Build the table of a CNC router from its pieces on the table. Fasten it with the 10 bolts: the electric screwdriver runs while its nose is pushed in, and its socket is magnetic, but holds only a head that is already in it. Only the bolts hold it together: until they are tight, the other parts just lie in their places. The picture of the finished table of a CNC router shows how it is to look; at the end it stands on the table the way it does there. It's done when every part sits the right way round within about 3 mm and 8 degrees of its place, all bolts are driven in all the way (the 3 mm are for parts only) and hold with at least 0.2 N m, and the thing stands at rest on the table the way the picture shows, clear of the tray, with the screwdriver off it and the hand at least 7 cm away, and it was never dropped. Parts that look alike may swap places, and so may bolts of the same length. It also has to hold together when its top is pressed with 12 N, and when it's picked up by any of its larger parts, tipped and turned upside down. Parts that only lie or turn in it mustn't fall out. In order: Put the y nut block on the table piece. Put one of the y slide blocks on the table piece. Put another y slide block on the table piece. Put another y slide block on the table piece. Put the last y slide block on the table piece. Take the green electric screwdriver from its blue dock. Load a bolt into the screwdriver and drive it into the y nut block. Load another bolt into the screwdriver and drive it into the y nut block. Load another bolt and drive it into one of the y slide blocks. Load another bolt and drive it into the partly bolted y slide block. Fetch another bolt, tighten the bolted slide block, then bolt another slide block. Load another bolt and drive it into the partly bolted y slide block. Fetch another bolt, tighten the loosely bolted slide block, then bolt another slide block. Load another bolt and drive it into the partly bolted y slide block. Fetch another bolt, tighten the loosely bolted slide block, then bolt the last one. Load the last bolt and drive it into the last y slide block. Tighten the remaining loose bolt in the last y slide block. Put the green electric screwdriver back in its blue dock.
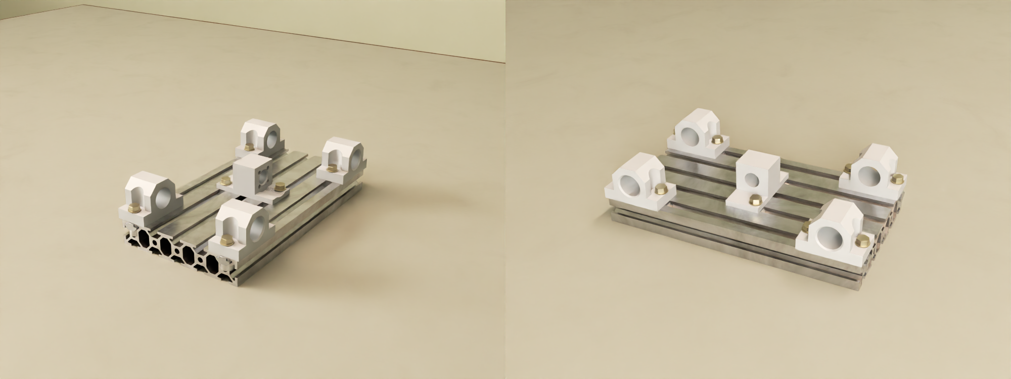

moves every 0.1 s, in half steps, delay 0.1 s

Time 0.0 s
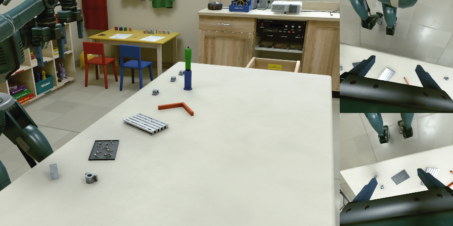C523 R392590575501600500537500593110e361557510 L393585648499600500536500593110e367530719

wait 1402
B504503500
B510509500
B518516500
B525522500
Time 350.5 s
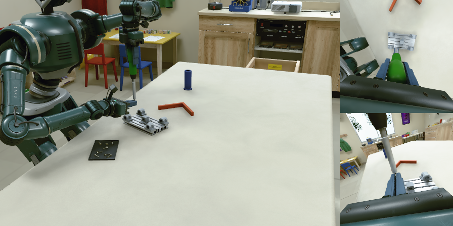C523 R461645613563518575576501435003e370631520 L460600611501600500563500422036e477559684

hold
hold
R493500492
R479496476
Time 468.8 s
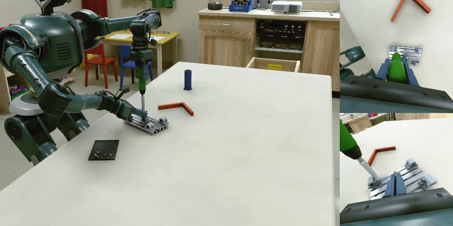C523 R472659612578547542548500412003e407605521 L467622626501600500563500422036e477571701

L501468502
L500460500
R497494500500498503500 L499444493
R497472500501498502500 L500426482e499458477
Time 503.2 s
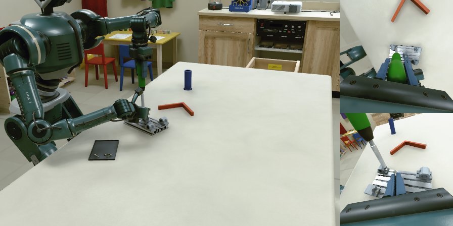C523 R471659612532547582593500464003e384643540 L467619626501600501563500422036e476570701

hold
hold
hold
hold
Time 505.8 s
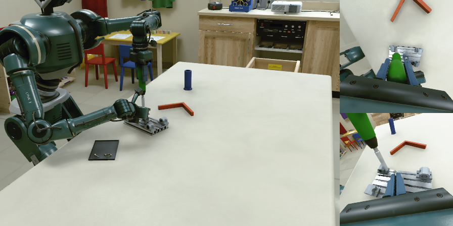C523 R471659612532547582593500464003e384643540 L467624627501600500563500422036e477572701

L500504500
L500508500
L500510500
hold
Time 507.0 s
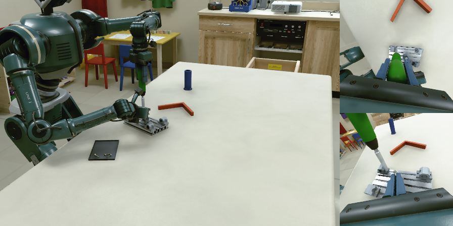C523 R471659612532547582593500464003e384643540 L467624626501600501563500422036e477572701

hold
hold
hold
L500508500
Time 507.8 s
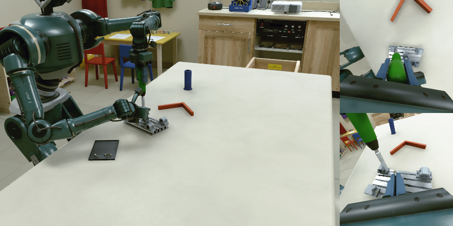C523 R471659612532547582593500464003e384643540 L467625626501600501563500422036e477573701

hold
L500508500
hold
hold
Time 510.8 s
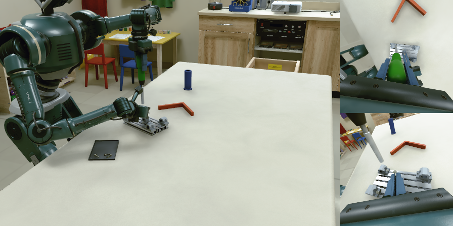C523 R471657612533547582593500463003e384643539 L467609625500600501563500422036e476565699

R479488470524522487500 L490468416500500503500e502472416
R477494467525524486500 L490482421
R479494473524524487500 L493490443
R483494478522520489500 L496496461
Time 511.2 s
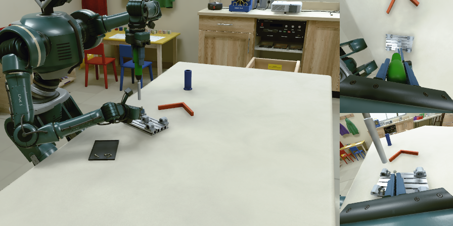C523 R467653606548531582586499450003e370646539 L465601609499600501563501422036e477559682

R495492491513512491500 L497498479
R507488508506506495500
R509488513
hold
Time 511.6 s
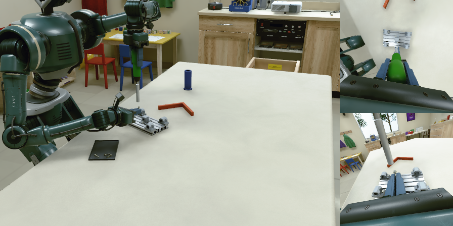C523 R466651605558519579581500441003e362648542 L465600603499600501563501422036e476558677

hold
R501500502
hold
hold
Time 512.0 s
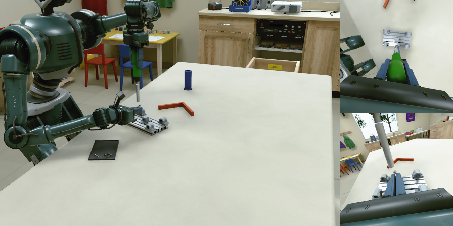C523 R467650605558519579581500441003e362648543 L465600603499600500563501422036e476559677

hold
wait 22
R499498498500492500500
R496496498500484500500
R495494497500476500500
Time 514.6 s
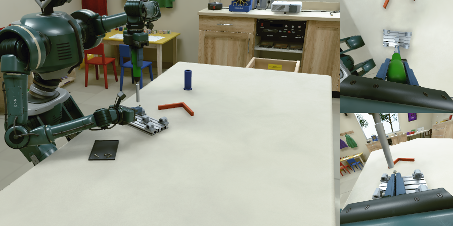C523 R466650605555519581583500444003e363648542 L465600603499600500563501422036e476559677

R495494497500470500500
R495492497500472500500
R493492498500478500500
R496494498500486500500
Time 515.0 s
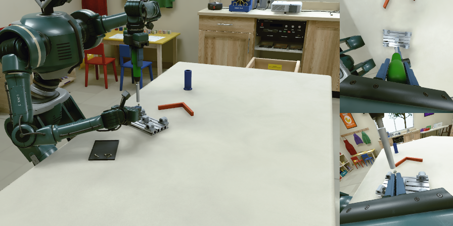C523 R465648605538519591592500461003e370646540 L465600603499600500563501422036e476559677

R497492500501492502500
R500490500
R500490500
R500490500
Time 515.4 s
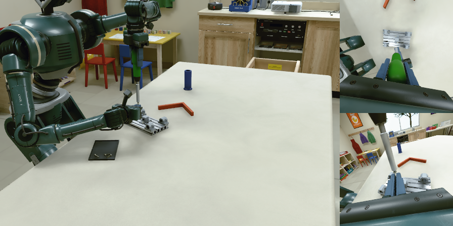C523 R465646605533518593594501466003e373645539 L465600603499600500563501422036e476559677

R500490500500498500500
R500494500500488500500
R500496500502478499500
R500496500502472499500
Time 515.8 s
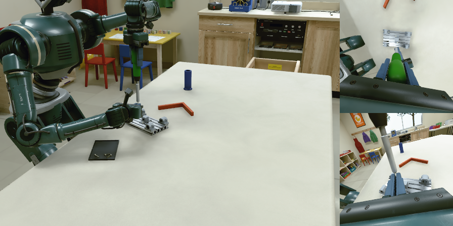C523 R465645605527519594596501472003e375644538 L465600603499600500563501422036e476558677

R500496500502474499500
R500500500500484500500
hold
hold
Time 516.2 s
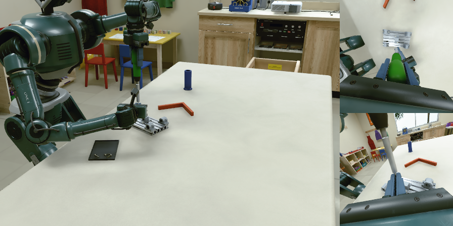C523 R464645605513518598599501487003e384642539 L465600603499600500563501422036e476558677

hold
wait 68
R500500500500500500514
R500500500500500500513
hold
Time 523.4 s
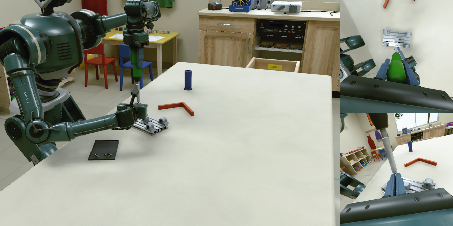C523 R464645605513518598599501487003e384642539 L465600603499600500563501422036e476559677

hold
R499500496
R496496477
R493492458497500497500
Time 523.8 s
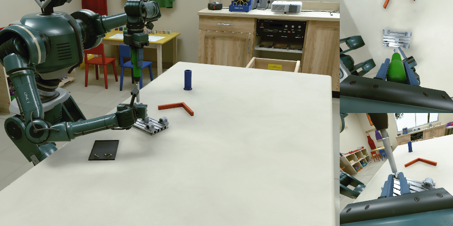C523 R464645604513518598599501487016e384642539 L465600603499600500563501422036e476559677

R489490448494496490500
R489490451491492484500 L503500497
R488494465486488478500 L514510485
R487498479482486473500 L526524472
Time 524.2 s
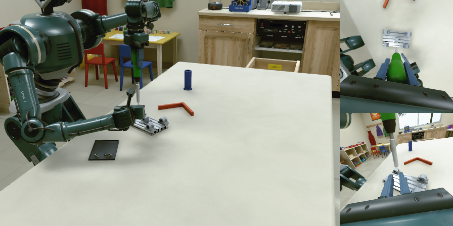C523 R462643593511522597599491491016e382639534 L465601603499600500563501422036e476559677

R488498484481486469500 L537538460
R490498485481486469500 L538546459
R491496484482486470500 L526550472
R491496484482486470500 L512548487e503518492
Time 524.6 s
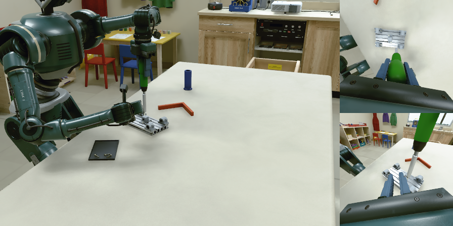C523 R460643589507533594595468504016e383637530 L473610595499600501563501422036e476563670

R490496485482486470500 L503536497
R490498485482486470500 L500522500
R491500484482486470500 L500512500
R491498484482484470500 L500504500
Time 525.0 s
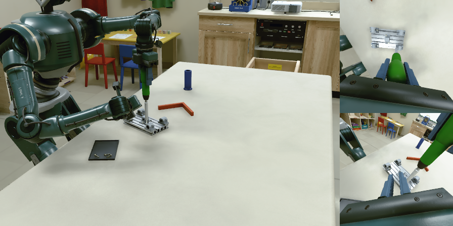C523 R459642586506543590586452517016e382633528 L474617594499600500563501422036e477567669

R491498484481484472500 L500502500
R491498484481484472500 L500502500
R493498482484482472500 L500502500
R491500484484480472500 L500502500
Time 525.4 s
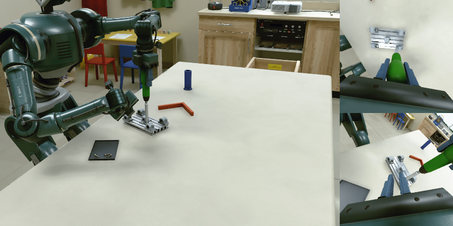C523 R457642582507554584568436536016e382631525 L474618594499600500563501422036e477567669

R490500482482480473500 L498502501
R490500482483480475500 L498502501
R491502484483478475500
R491504484482476476500
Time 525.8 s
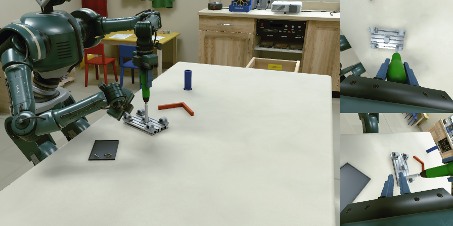C523 R456641578506563578548430553016e381629522 L474619594499600500563501422036e477568669

R490504482483476478500
R488502484484474479500
R490502485483474478500
R491504484483474478500
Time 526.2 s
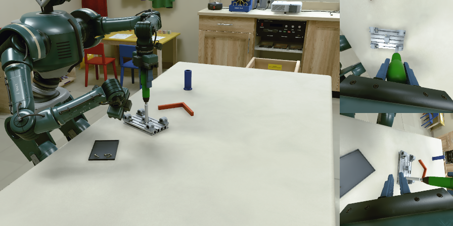C523 R454642575504571570524431569016e382626520 L474619594499600500563501422036e477568669

R491506484483474480500
R493506482483474480500
R493504482483472480500
R490504482483472480500
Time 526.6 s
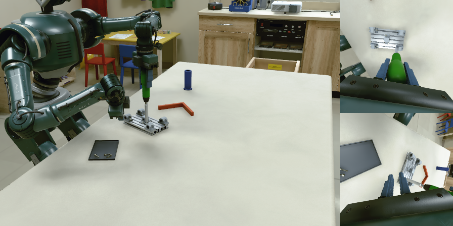C523 R453643571503578562502438578016e382624518 L474619594499600500563501422036e477568669

R490504482484472482500
R490506482484472482500
R490506482483470483500
R490506482484470485500
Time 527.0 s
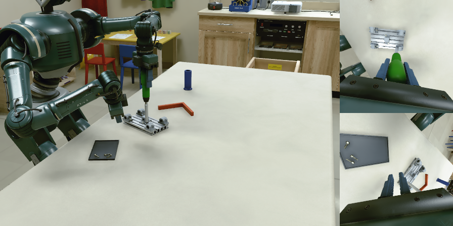C523 R450644567503586552473451583016e381622516 L474619594499600500563501422036e477568669

R491506481485470486500
R491508481485468486500
R490510482484468488500
R491510484485468489500
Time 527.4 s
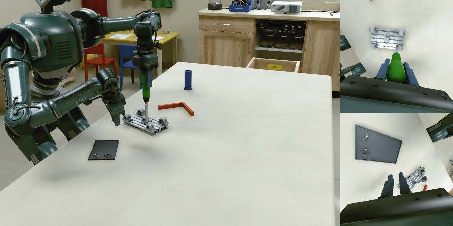C523 R449645563501591542449464578016e381620514 L474619594499600500563501422036e477568669

R491510484486466491500
R490510482485466492500
R490510482485466492500
R491510481485466492500e500476482
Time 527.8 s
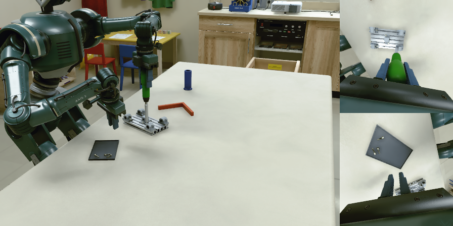C523 R446648560498595532428477566016e381618513 L474619594499600500563501422036e477568669

R489512481485466495500
R490510482485468495500
R491510481486466493500
R491512481486466493500
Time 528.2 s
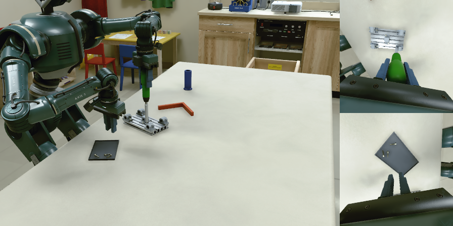C523 R444650556497598520413487548016e381614511 L474619594499600500563501422036e477568669

R491512481485466495500
R491512481485466495500
R491512481485466495500 L500498500
R493520482486468493500
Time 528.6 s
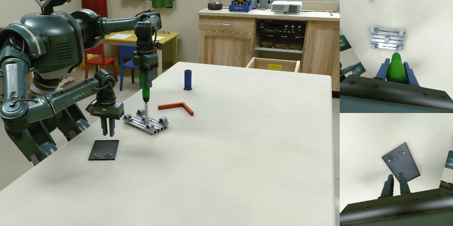C523 R442653552497600509403495524016e380612509 L474619594499600500563501422036e477568669

R495538488489476494500
R496554493492484497500
R498550494
R499534498
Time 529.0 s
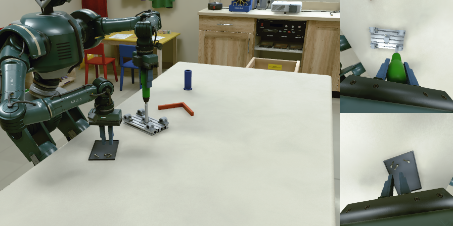C523 R441662550500600501400500508016e377613509 L474619594499600500563501422036e477568669

R500516500500500500500
hold
R500500500
hold
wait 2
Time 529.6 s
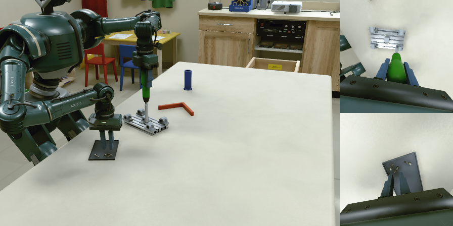C523 R441665550500600501400500508016e376615510 L474619594499600500563501422036e477568669

hold
hold
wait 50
R500506500
R500514500 L500500500
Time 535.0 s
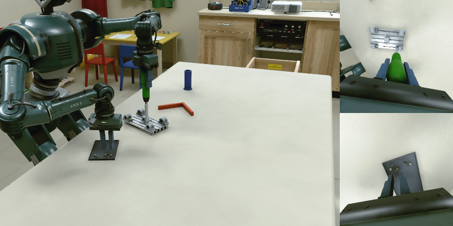C523 R441665550500600501400500508016e376615510 L474619594499600500563501422036e477568669

R500520500 L500502500
R501520502 L500504500
R498516501 L500504500
R498512501 L500502500
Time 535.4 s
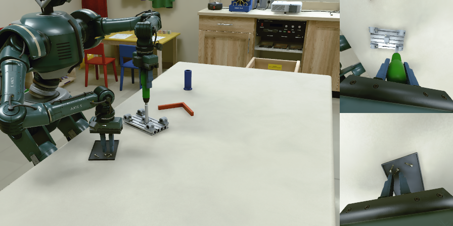C523 R441669550500600501400500508016e376616510 L474620594499600500563501422036e477569669

R500508500 L500502500
L500502500
R498500501 L500502500
R494500502
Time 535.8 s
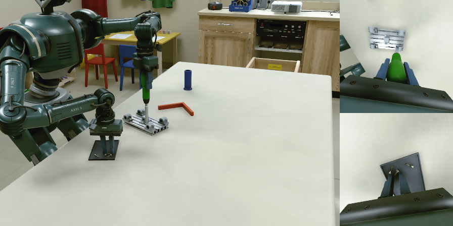C523 R441671550500600501400500508016e376616510 L474621594499600500563501422036e477569669

R493500504
R493500504500500500494
R493500504
R494500502
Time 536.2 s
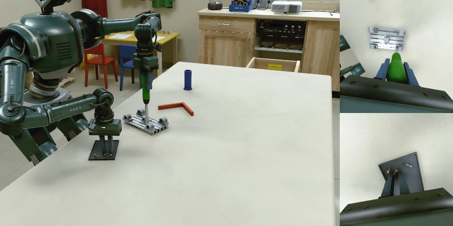C523 R440671550500600501400500508010e375616510 L474621594499600500563501422036e477569669

R494500502
hold
R497500503
R498500501
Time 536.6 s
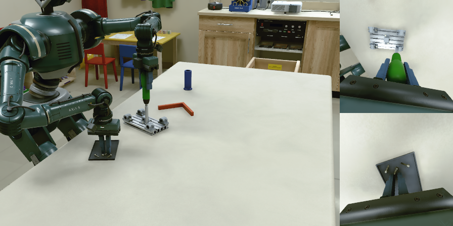C523 R439671551500600501400500508010e374616510 L474621594499600500563501422036e477569669

hold
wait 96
R500498500
R501490502 L500500500
R501486502500502500503 L499502498
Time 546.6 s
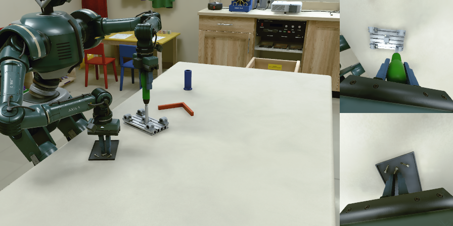C523 R438670551500600501400500508010e374616510 L474621594499600500563501422036e477569669

R501490502500506500500 L499504498
R500496497500514500500
R500498494500524500500 L500502500
R499500493500530500500 L498502501
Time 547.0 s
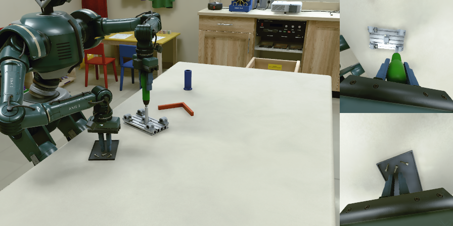C523 R439668551500600501401500513013e375616510 L474622594499600500563501422036e477570669

R500500494500534500500 L498502501
R500500494500536500500 L500502500
R500500494500536500500
R499502493500534500500
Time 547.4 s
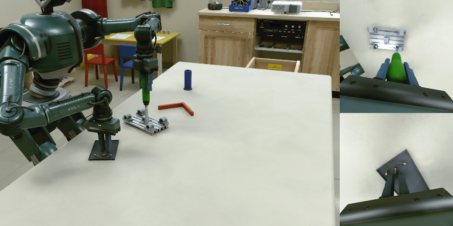C523 R439668549500600501407499537013e374617510 L474623594499600501563501422036e477570669

R500502494500528500500
R500502494500524500500
R500502497500516500500
R499506498500510500500 L500500500
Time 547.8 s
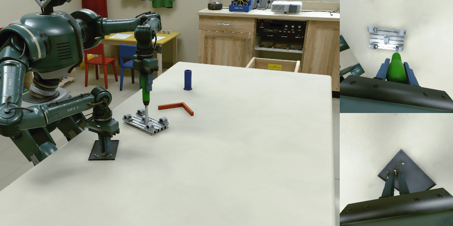C523 R439669548500600501418499557013e373618511 L474623594499600501563501422036e477570669

R500510500
R500512500
hold
hold
